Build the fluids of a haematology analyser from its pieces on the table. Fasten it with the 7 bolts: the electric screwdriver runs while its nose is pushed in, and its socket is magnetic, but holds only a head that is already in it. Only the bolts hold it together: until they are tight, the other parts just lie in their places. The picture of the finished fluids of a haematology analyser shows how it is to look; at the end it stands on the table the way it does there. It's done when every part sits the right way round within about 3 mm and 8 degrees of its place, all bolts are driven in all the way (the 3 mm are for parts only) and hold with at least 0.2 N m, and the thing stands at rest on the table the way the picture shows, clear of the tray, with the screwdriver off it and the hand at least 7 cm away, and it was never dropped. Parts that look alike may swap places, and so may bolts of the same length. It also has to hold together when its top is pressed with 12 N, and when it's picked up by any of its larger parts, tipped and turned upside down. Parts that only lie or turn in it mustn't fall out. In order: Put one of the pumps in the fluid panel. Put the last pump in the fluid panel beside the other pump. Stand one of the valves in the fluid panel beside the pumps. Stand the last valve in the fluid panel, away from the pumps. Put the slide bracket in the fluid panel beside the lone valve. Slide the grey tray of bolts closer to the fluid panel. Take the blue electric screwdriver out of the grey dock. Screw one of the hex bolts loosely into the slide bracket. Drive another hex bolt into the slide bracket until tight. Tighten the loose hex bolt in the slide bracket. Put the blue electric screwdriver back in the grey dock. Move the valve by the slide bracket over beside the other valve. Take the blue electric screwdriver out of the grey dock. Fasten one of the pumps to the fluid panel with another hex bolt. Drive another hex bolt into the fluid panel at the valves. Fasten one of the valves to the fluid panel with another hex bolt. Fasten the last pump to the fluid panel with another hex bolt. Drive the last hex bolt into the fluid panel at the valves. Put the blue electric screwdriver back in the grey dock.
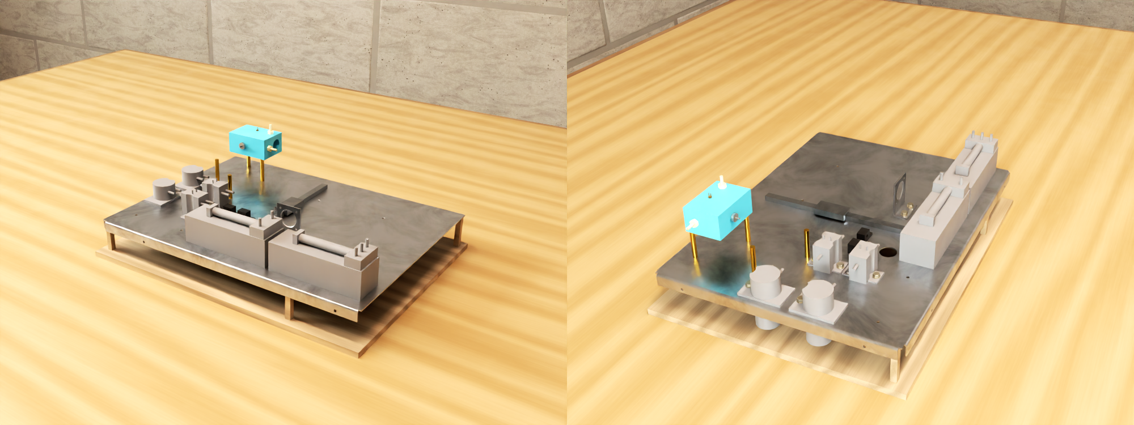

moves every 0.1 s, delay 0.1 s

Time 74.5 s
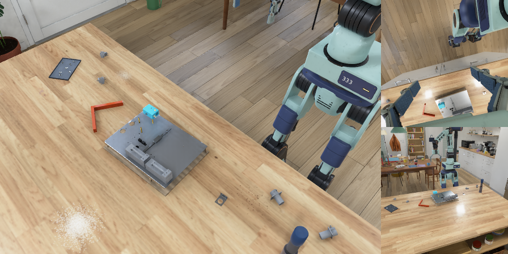C548 R553654512500600499570500429138e632549493

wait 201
R500500499
R500501495501499500500
R499503489502497500496
R497506480504495499500
R497509472506493498492
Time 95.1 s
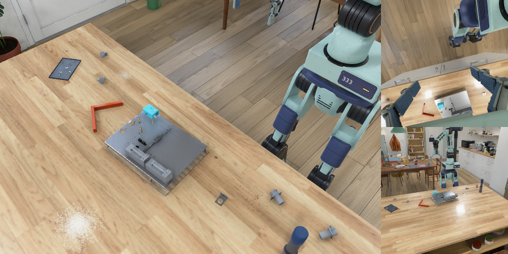C548 R553655509500600502572501431133e632549493

R496511463507492498500
R495512458508490499497
R495513454508489499500
R494513453508489499496
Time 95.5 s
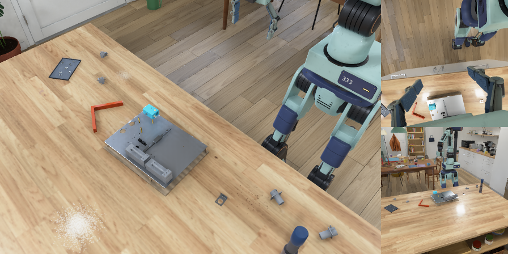C548 R551659495501599512580506440124e629549489

R493513453508488500500
R494513453508488500500
R495513454508488500496
R494513454508487500492
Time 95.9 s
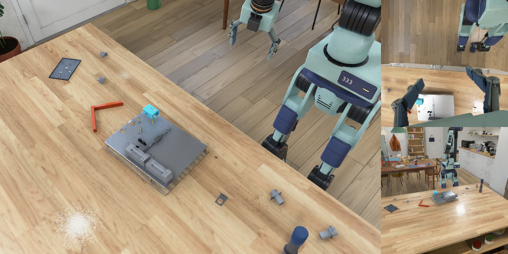C548 R549666472499596527590513458118e620551473

R496513454508487500500
R497513454507487500494
R498514454507487501500
R499514453507486501494
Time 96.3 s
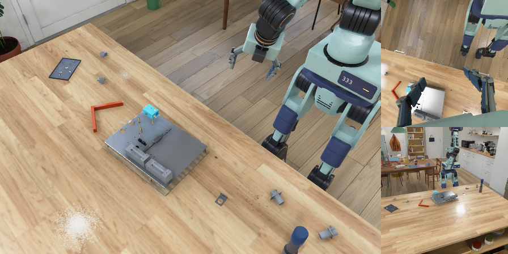C548 R547671452492592538596517479107e615556457

R500515452507485501500
R502515453508485502497
R504516453508484502500e505519462
R506517453507484502496
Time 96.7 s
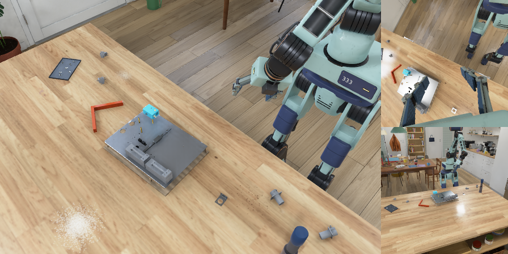C548 R548678431481586546598520503094e615564440

R507518454507483502500
R508517456507482502492
R510517457506482502500
R514518457506481502493
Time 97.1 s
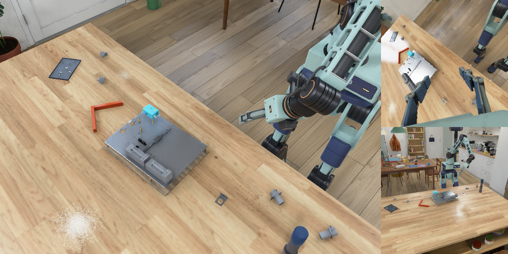C548 R552686411466580549593520530081e618573426

R517520459506480502500
R520521459506479502496
R523520460506479502500
R526520462506479501492
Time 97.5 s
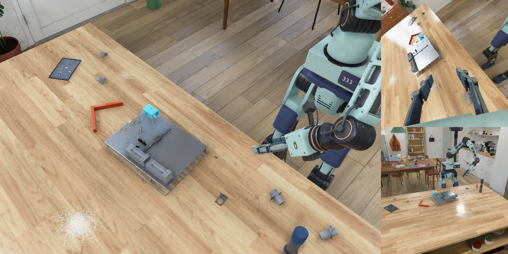C548 R559694393450574544579518558069e626582416

R529521466505479501500
R532521469504478501493
R535521472504478501500e531512491
R538520474504478500497
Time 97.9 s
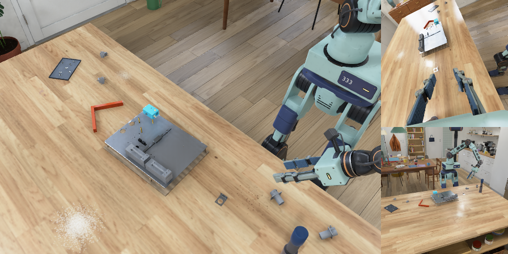C548 R573703379436570531556514582052e638589411

R539519476504479500500
R539519480504479499500
R540519484503480499500
R541520486503481499500
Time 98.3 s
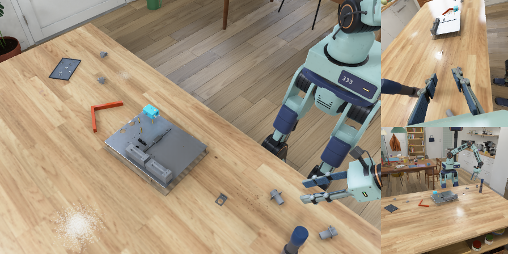C548 R590712369429569514527508596047e650593410

R542520486503481498500
R543520486503481497500
R543519488503481497500
R542518489503482497500
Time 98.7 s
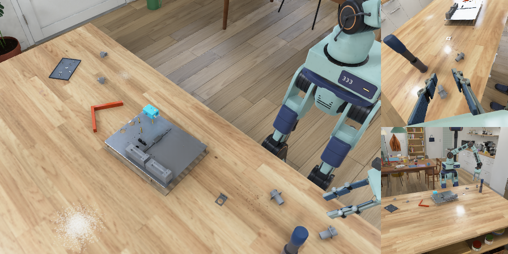C548 R608721364429571497498503600047e660596410

R536515491502486498500
R528513493501489498500
R518509495501493498500
R510505498501496499500
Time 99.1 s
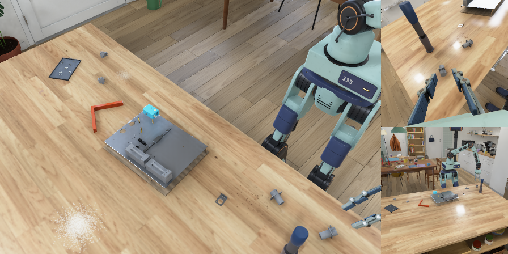C548 R623727360433573485478500598047e665599411

hold
hold
hold
hold
hold
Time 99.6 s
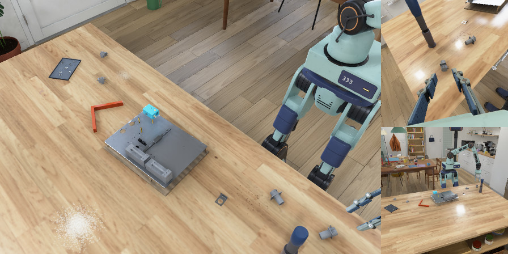C548 R624728360434573484476500597047e666599411

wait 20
R498503499
R494507498
R488513497
R484518497
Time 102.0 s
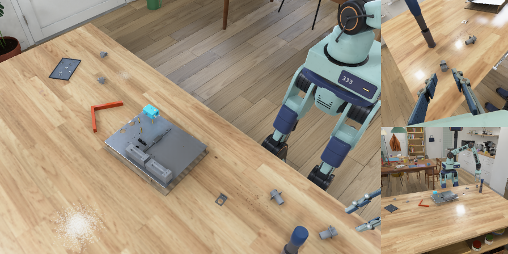C548 R622730359434573484476500597047e665601410

R483522497500499500500
R484522497499499500497
R487517498
R490513498500499499496
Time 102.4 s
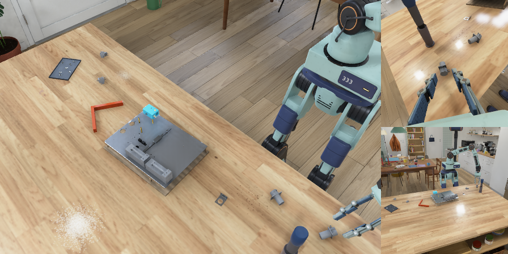C548 R615739358434573483476500597043e664609406

R493509498
R495506499500500500500
R498503499
hold
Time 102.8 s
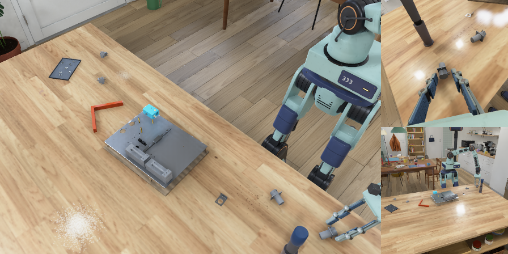C548 R612743357434573483476500597043e663612405

hold
R500499500500500500475
hold
R500500500
